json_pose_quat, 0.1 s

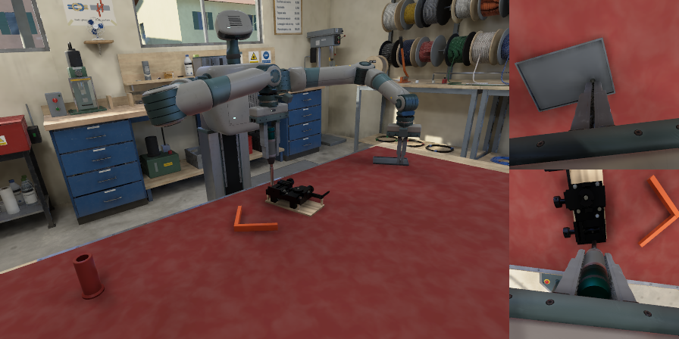R 461 -124 175, -1 0 -100, 0 -100 0, 34. L 571 516 15, 0 0 -100, 89 46 0, 3. Base. Camera 1245 -705 481, -79 51 -35, 57 82 -7
{"right": {"position": [0.461, -0.124, 0.175], "rotation": [0.001, 1.000, -0.001, -0.004], "gripper": 0.034}, "left": {"position": [0.571, 0.516, 0.015], "rotation": [0.002, -0.521, -0.854, 0.000], "gripper": 0.003}, "base": [0.000, 0.000, 0.000]}

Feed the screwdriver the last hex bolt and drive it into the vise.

{"right": {"position": [0.461, -0.123, 0.172], "gripper": 0.000}, "left": {"position": [0.571, 0.513, 0.023], "rotation": [0.000, -0.528, -0.849, 0.001], "gripper": 0.000}}
